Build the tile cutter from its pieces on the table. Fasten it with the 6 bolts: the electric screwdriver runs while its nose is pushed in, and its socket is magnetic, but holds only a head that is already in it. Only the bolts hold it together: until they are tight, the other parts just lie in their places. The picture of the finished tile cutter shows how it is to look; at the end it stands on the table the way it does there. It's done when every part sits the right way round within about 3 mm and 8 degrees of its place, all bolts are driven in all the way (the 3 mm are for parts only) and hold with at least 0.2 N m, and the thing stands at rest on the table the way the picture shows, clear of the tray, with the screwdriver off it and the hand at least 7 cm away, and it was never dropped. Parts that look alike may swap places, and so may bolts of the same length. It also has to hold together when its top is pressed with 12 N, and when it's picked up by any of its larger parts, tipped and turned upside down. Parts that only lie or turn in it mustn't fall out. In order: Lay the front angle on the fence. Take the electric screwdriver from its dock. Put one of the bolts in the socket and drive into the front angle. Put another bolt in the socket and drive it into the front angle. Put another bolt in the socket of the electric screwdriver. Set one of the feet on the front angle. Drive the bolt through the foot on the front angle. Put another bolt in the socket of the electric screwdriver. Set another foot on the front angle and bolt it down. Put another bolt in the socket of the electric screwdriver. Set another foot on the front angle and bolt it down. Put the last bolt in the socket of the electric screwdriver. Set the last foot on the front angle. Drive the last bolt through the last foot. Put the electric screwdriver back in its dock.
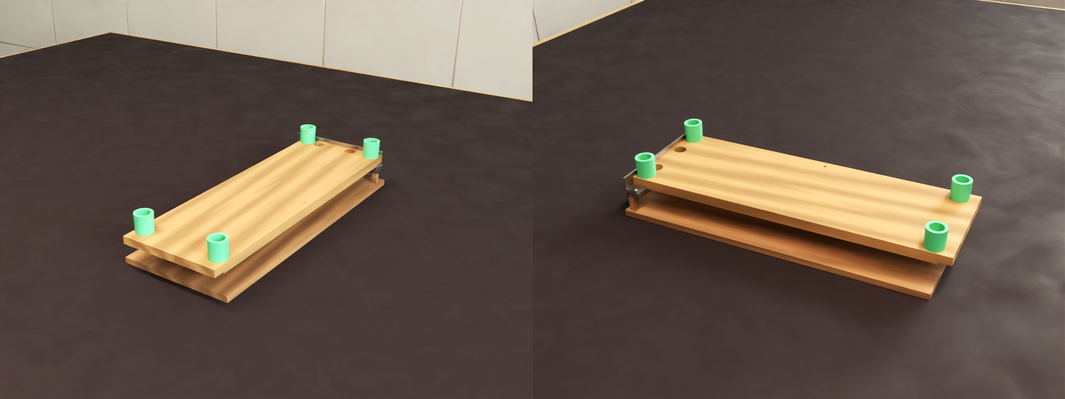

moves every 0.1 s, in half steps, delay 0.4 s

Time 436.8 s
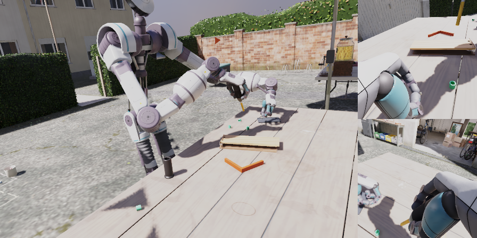C518 R580580585520593532589496455025t523535652i533580653m509582653e454587534 L627631627457590489489506599000t524450632i528434635m509445583e559565716

L460488472490472522500
L462490473490472520500
L464490472488470522500i500502499
Ri498489496 L462490471486470521500t500497499i500503498
L462492473486472519500i501504498m500500499e454520531
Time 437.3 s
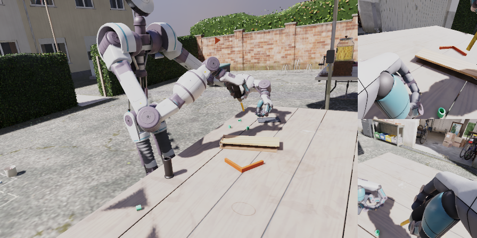C518 R580581585520593532589496455025t523535653i533580653m509582653e453587534 L617627618444578473462505592000t525450633i528434635m509445583e552569723

L460490472485472519500m500500497
L460490472485472519500t501496499
L458490470485472519500t501496498m500499497
L460490471485470519500
R501500502 L460492471486472519500
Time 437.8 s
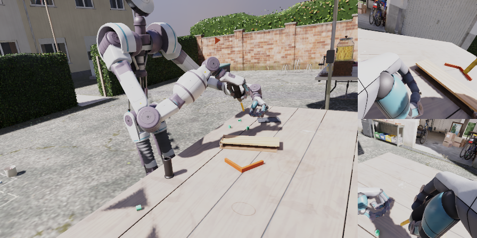C518 R579581585520593532589496455025t523535653i533580653m509582653e453587534 L607624610441563450438504578000t524450633i528434635m509445583e541574730

R505504505 L464490474487474517500
R508506508499500498500 L470490479488480513500e465512513
R510506509 L476496487491486510500
R509504506 L486498492495492505500
L493498496498496501500m500500499
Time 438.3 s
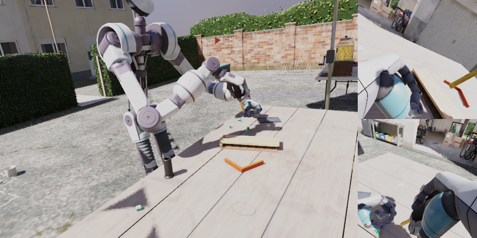C518 R580581585520593532589496455025t523535653i533580653m509582653e454588534 L597620601448546428419501559000t524450633i528434635m509444579e528580736

R500500500
hold
hold
L500500500
hold
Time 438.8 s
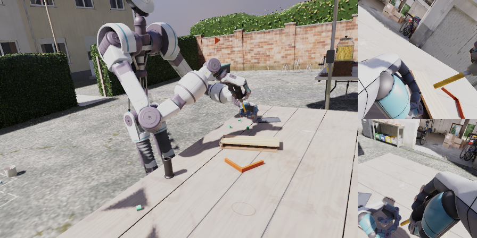C518 R582582587521593531589495455025t523535653i533580653m509582653e455588535 L593619598453539421414499551000t524450633i528434635m509444579e522582739

hold
hold
hold
hold
hold
hold
hold
hold
hold
hold
hold
hold
hold
hold
hold
hold
hold
hold
hold
hold
hold
hold
hold
Lt501496498
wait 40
Ri499489497
hold
hold
Rm499487495
hold
hold
hold
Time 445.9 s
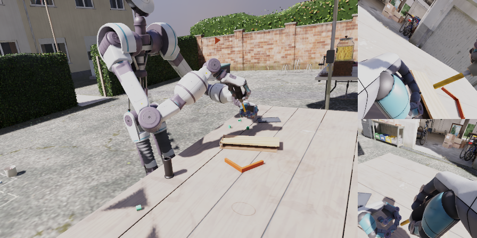C518 R582582587521593532589495455025t523536653i534580653m509582653e455588535 L593619598452539421414499551000t525450633i528434635m509444578e522582739

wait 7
Lt502495498
hold
hold
hold
hold
